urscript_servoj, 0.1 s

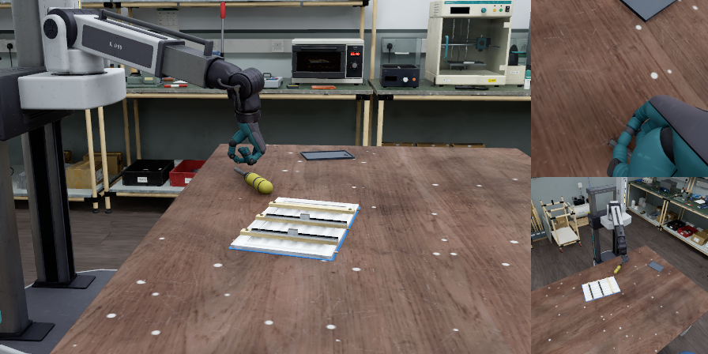R joints 25 77 118 10 -84 -50, 537 -198 793, -57 -7 -82, 72 44 -54, 0, tips 19 44 102, 20 55 102, 7 32 72, -8 29 66, -17 31 58. Torso joints 645. Base. Camera 745 -1701 1165, -8 96 -26, 100 8 0
servoj([0.4353, 1.3493, 0.118, 0.1772, -1.4660, -0.8778])
rq_move(255)
set_thumb([0.019, 0.044, 0.102])
set_index([0.020, 0.055, 0.102])
set_middle([0.007, 0.032, 0.072])
set_ring([-0.008, 0.029, 0.066])
set_little([-0.017, 0.031, 0.058])
set_torso([0.645])
set_base([0.000, 0.000, 0.0000])

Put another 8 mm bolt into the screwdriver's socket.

servoj([0.3974, 1.3415, 0.121, 0.1150, -1.5053, -0.8193])
set_thumb([0.019, 0.045, 0.101])
set_index([0.020, 0.053, 0.102])
set_ring([-0.009, 0.030, 0.064])
set_little([-0.016, 0.031, 0.059])
